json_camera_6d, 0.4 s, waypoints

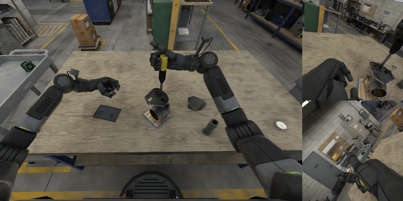R -1 -137 460, -82 46 -35, -58 -64 51, 0, tips 66 95 80, 22 46 75, 5 45 75, -12 45 75, -29 47 75. L -167 -39 607, 78 57 25, -35 73 -59, 6, tips 18 -32 106, 18 -63 107, 6 -43 74, -10 -40 66, -21 -39 60. Base. Head 0 50. Camera 1410, 0 -63 -78
{"right": {"position": [-0.001, -0.137, 0.460], "rotation": [-0.009, -0.616, -0.787, -0.576, -0.640, 0.508], "gripper": 0.000, "thumb": [0.066, 0.095, 0.080], "index": [0.022, 0.046, 0.075], "middle": [0.005, 0.045, 0.075], "ring": [-0.012, 0.045, 0.075], "little": [-0.029, 0.047, 0.075]}, "left": {"position": [-0.167, -0.039, 0.607], "rotation": [0.524, -0.373, -0.766, -0.346, 0.729, -0.591], "gripper": 0.006, "thumb": [0.018, -0.032, 0.106], "index": [0.018, -0.063, 0.107], "middle": [0.006, -0.043, 0.074], "ring": [-0.010, -0.040, 0.066], "little": [-0.021, -0.039, 0.060]}, "base": [0.000, 0.000, 0.000], "head": [0.000, 0.871]}

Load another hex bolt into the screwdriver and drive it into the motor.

{"right": {"position": [-0.001, -0.135, 0.464], "rotation": [-0.006, -0.623, -0.782, -0.574, -0.638, 0.513], "gripper": 0.000, "thumb": [0.064, 0.096, 0.080], "index": [0.022, 0.047, 0.072], "middle": [0.005, 0.046, 0.071], "ring": [-0.012, 0.044, 0.072], "little": [-0.029, 0.047, 0.074]}, "left": {"position": [-0.167, -0.039, 0.608], "rotation": [0.524, -0.373, -0.765, -0.346, 0.728, -0.592], "gripper": 0.007, "thumb": [0.018, -0.032, 0.106], "index": [0.018, -0.062, 0.107], "middle": [0.006, -0.044, 0.074], "ring": [-0.010, -0.040, 0.066], "little": [-0.021, -0.039, 0.059]}, "base": [0.000, 0.000, 0.000], "head": [-0.001, 0.871]}
